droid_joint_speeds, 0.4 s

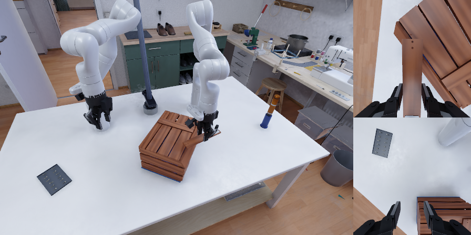R joints 78 34 109 107 -32 86 -96, 378 -282 299, 0 0 -100, -73 68 0, 47. L joints 40 32 25 82 -13 70 66, 518 117 222, 0 0 -100, -98 -19 0, 36. Camera 1016 -216 807, -71 29 -64, 36 93 3

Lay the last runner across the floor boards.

[0.00, 0.00, 0.00, 0.00, 0.00, 0.00, 0.00, 0.45, 0.17, 0.18, -0.32, -0.38, 0.13, 0.15, 0.58, 0.69]
